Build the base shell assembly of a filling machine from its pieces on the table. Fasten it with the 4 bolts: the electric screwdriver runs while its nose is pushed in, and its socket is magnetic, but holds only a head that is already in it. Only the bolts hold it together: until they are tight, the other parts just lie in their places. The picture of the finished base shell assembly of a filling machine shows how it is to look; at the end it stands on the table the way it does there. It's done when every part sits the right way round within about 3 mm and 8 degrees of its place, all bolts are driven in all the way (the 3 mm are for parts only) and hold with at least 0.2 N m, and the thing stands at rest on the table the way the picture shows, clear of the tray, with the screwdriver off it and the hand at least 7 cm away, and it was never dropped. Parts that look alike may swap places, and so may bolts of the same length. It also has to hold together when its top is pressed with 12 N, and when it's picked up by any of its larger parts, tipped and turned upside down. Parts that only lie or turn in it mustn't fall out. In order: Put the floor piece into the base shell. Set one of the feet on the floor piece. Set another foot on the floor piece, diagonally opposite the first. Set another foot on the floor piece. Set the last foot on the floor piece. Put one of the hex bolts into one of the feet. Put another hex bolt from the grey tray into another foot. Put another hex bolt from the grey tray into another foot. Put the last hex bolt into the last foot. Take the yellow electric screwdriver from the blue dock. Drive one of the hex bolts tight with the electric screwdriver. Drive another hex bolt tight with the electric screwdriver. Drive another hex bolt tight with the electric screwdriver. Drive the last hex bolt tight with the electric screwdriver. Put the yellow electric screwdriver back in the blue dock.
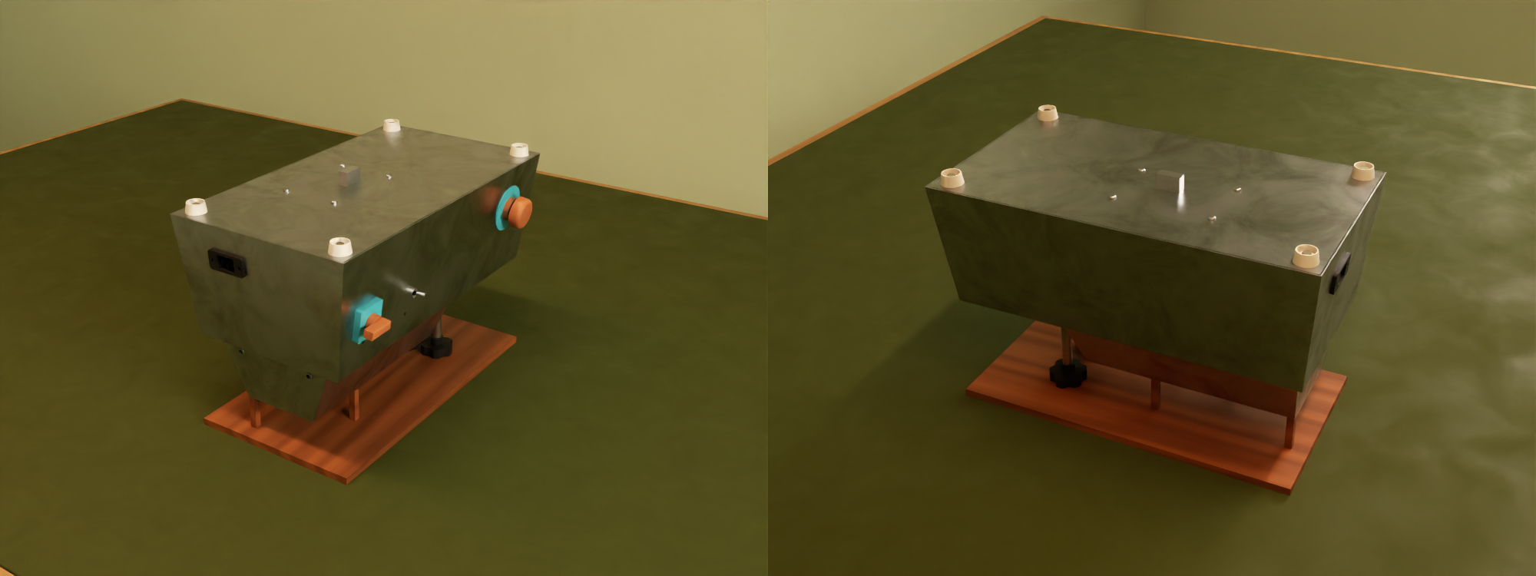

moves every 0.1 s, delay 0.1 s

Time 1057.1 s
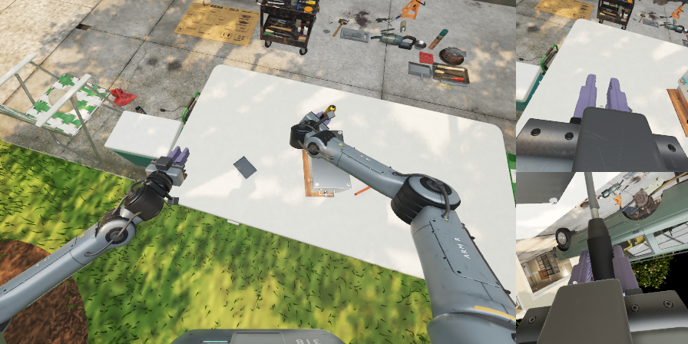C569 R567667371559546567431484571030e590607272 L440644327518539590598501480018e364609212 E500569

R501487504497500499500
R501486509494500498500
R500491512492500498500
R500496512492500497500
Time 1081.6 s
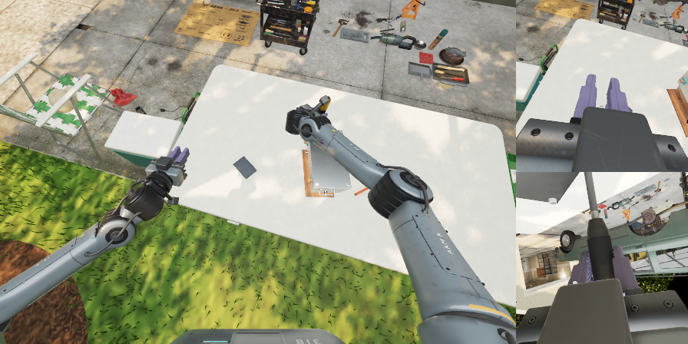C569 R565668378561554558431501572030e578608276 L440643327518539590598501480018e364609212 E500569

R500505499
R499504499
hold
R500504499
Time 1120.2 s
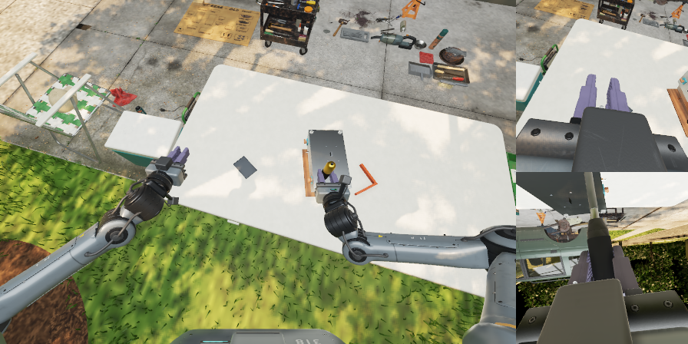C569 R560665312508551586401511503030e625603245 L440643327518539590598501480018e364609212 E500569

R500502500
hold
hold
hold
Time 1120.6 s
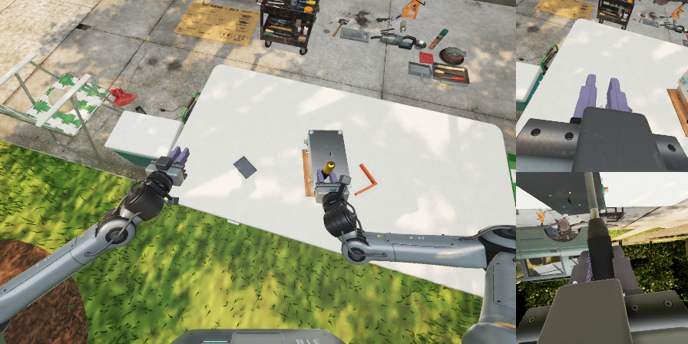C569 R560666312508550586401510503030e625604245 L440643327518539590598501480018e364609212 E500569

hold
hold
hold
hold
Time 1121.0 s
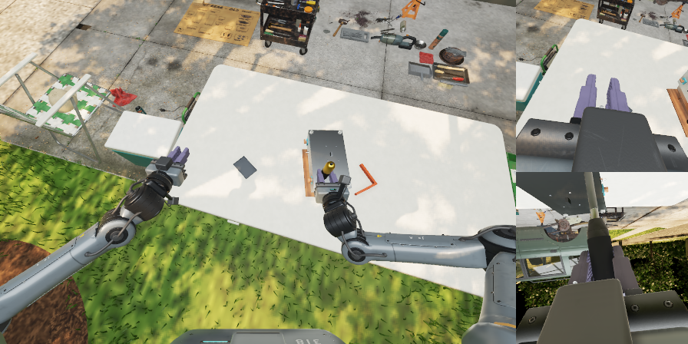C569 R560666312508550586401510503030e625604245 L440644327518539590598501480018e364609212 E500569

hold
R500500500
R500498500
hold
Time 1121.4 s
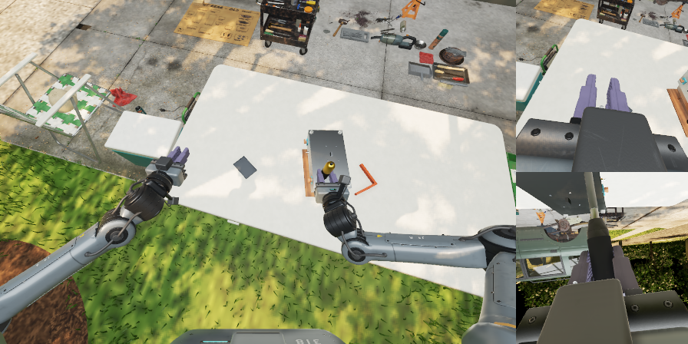C569 R560666312508550586401511503030e625604245 L440643327518539590598501480018e364609212 E500569

R501497500
R501499499
hold
R500501500
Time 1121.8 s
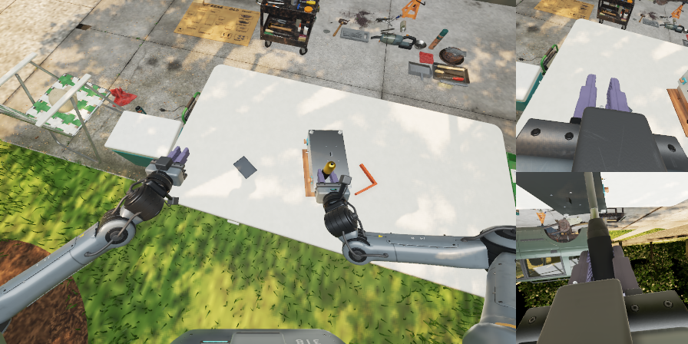C569 R560666312508551586401511503030e625603245 L440643327518539590598501480018e364609212 E500569

R499501500
hold
R499501499
R499501499
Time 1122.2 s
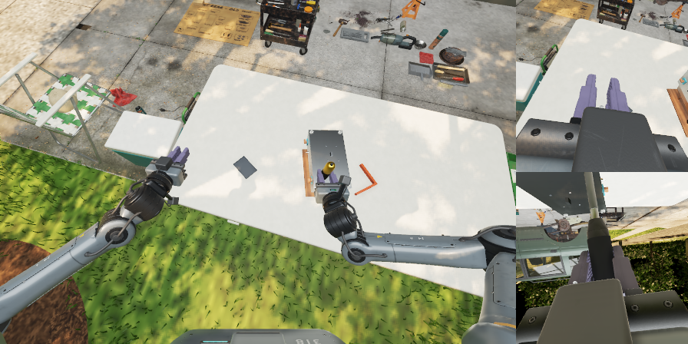C569 R560666312508550586401510503030e625604245 L440643327518539590598501480018e364609212 E500569

hold
R497501499500500499500
R495502498501500497500
R494502498501500496500
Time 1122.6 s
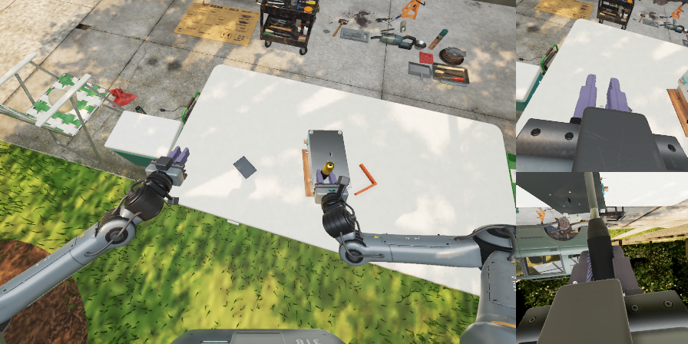C569 R559666312509549587401512503030e624605246 L440644327518539590598501480018e364609212 E500569

R495501497500500497500
R495501497500500497500e493512498
R495502498501500497500e494517490
R497501498501500498500e496515489
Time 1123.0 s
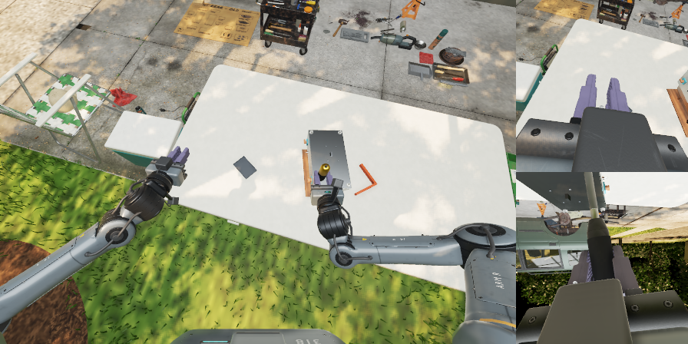C569 R557666311512547588402518503030e619611247 L440643327518539590598501480018e364609212 E500569

hold
hold
hold
hold
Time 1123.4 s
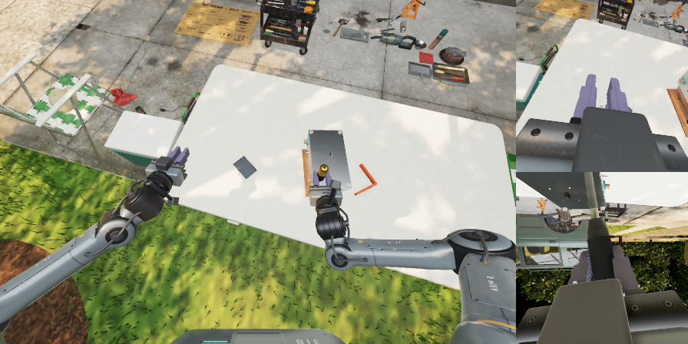C569 R557666311512546588402519503030e618614244 L440643327518539590598501480018e364609212 E500569

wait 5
R500501499
R501502499e502502496
R501503499
hold
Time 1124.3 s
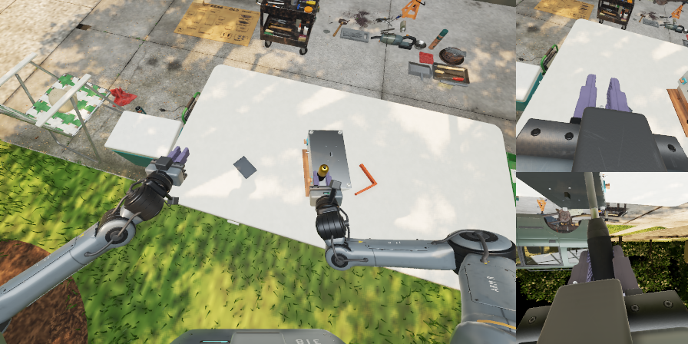C569 R557666311512545588402519503030e618615244 L440643327518539590598501480018e364609212 E500569

hold
hold
hold
hold
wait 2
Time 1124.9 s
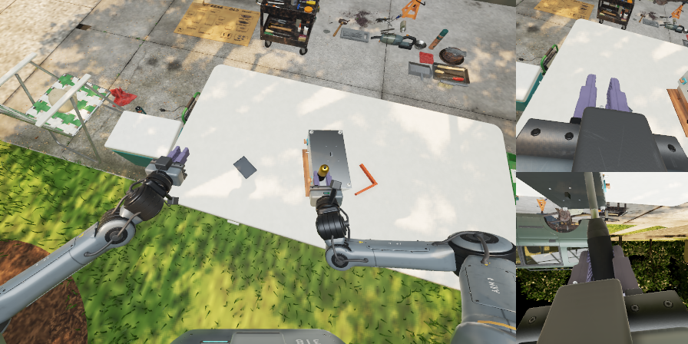C569 R557666311512545588402520503030e618615243 L440643327518539590598501480018e364609212 E500569

hold
hold
hold
R501503499e502501495
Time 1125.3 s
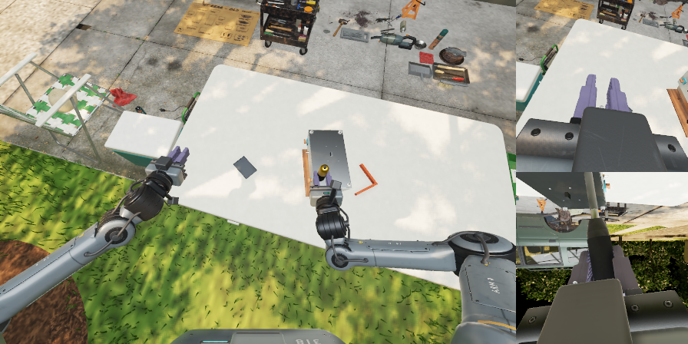C569 R557666311512545588402520503030e618615243 L440643327518539590598501480018e364609212 E500569

R501504499
hold
hold
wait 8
R500502498e502501495
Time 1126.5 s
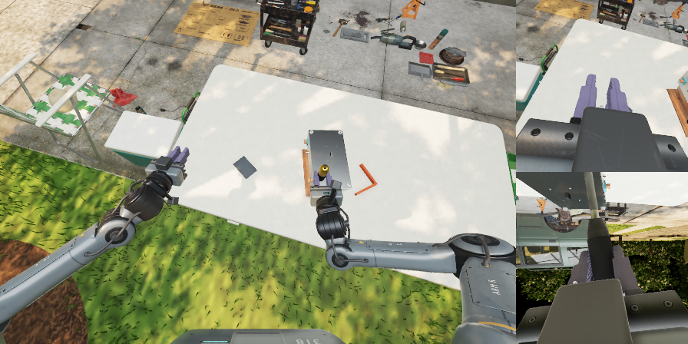C569 R557667311512545588402519503030e619615242 L440643327518539590598501480018e364609212 E500569

R501500499
R503500501497500503500e510494491
R507500503496500506500
R509500503495500508500
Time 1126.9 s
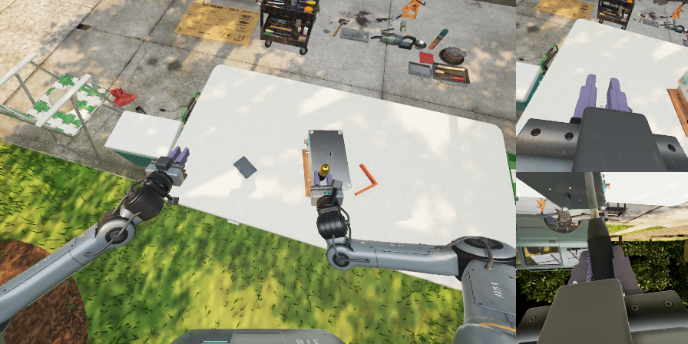C569 R558666311511546588402518503030e620615240 L440643327518539590598501480018e364609212 E500569

R509500503495500508500
R509500503496500507500
R510500503496500507500
R508500501497500505500
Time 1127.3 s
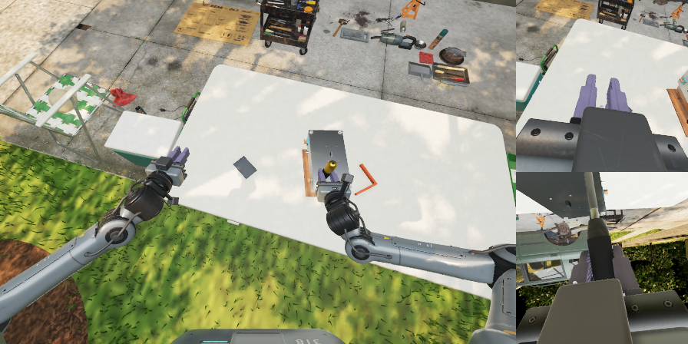C569 R562666313506552585400506503030e629606235 L440643327518539590598501480018e364609212 E500569

hold
hold
hold
hold
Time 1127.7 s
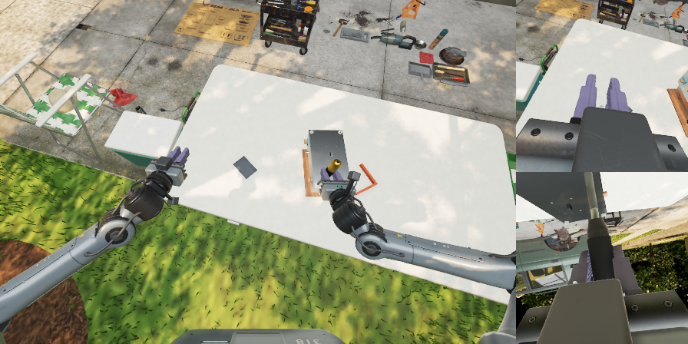C569 R564666313503554584400502503030e632602233 L440643327518539590598501480018e364609212 E500569

hold
hold
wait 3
R500502499
R500504499
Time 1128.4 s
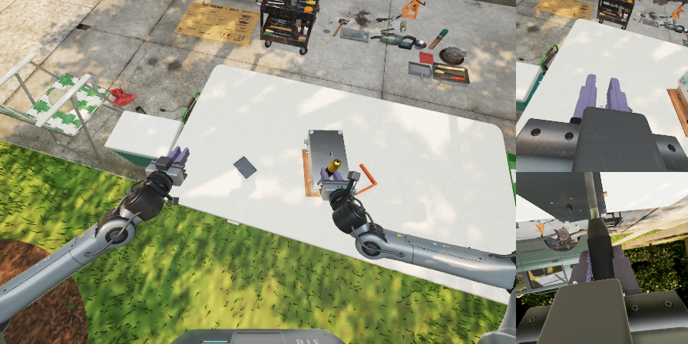C569 R564666313503554584400502502030e632602233 L440643327518539590598501480018e364609212 E500569

R500505499
R501505499
R501505499
hold
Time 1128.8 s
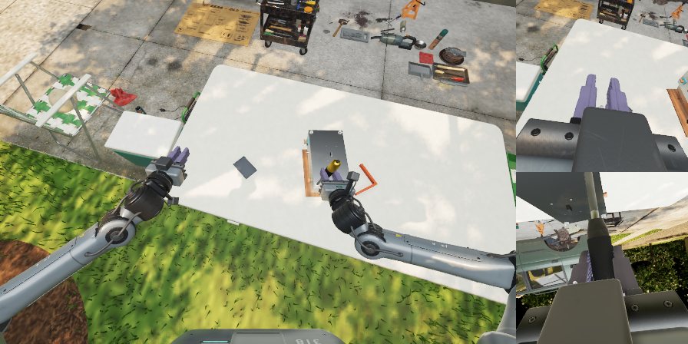C569 R564667314503554584400501502030e632602233 L440643327518539590598501480018e364609212 E500569

hold
R501505499
hold
hold
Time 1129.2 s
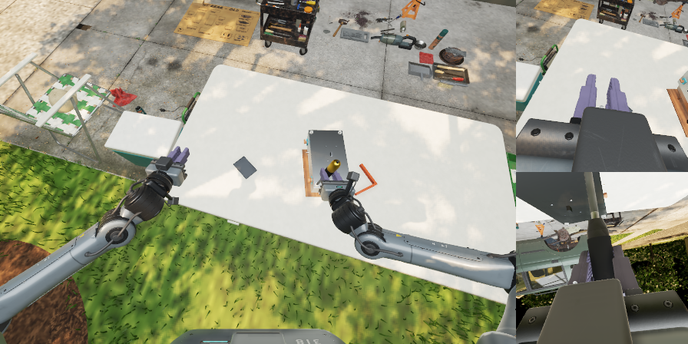C569 R564668314503554584400501503030e632602233 L440643327518539590598501480018e364609212 E500569

hold
hold
R501505499
hold
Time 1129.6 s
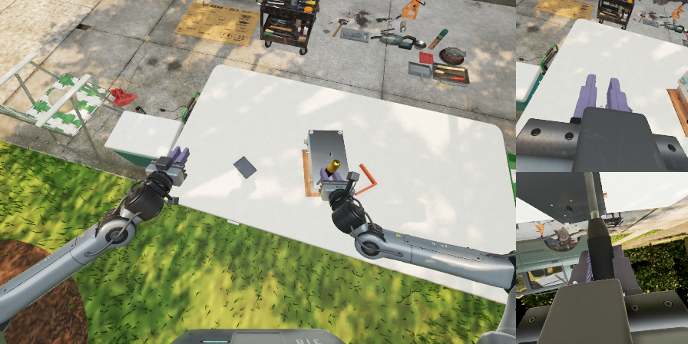C569 R564668314503554584400501502030e632602233 L440643327518539590598501480018e364609212 E500569

hold
R502504499
R503504500
R503505500
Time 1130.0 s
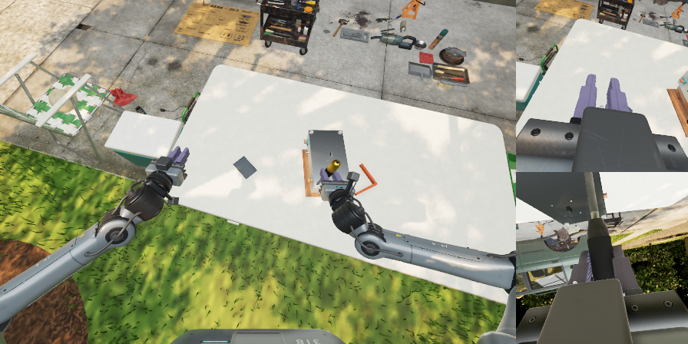C569 R564668314503554584400501502030e632602233 L440643327518539590598501480018e364609212 E500569

R501505499
hold
R500505499
hold
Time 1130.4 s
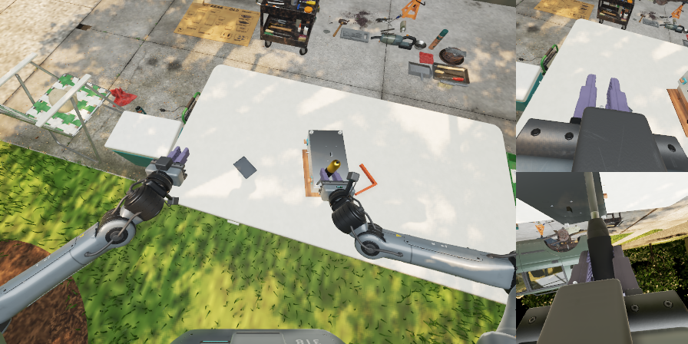C569 R564668314503554584400501502030e632602233 L440643327518539590598501480018e364609212 E500569

hold
hold
R501505499
hold
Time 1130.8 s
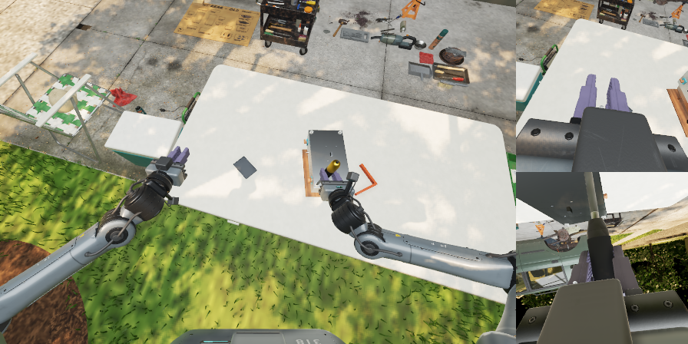C569 R564668314503554584400501502030e632603233 L440643327518539590598501480018e364609212 E500569

R501505499
hold
R501506499
hold
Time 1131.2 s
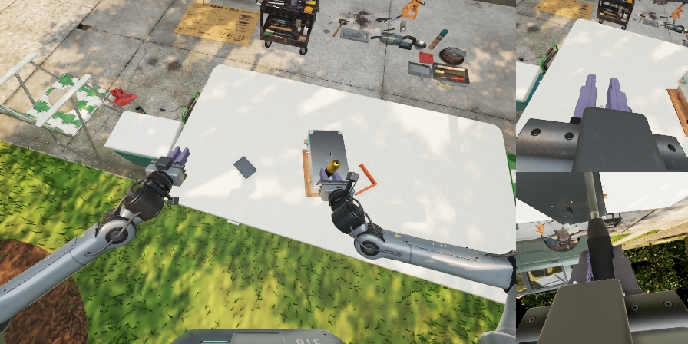C569 R564668314503554584400501502030e632603233 L440643327518539590598501480018e364609212 E500569

hold
hold
hold
hold
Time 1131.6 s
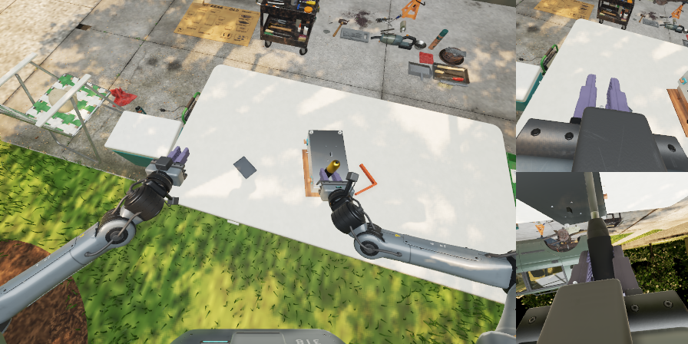C569 R564669314503554584400501502030e632603233 L440643327518539590598501480018e364609212 E500569

hold
hold
hold
R501505499
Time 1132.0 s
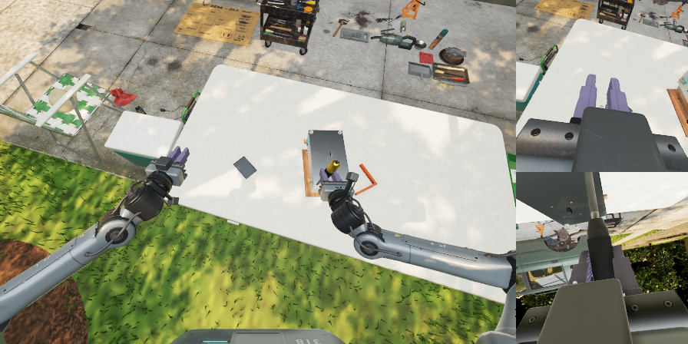C569 R564669314503554584400501502030e632603233 L440643327518539590598501480018e364609212 E500569

R501506499
hold
hold
hold
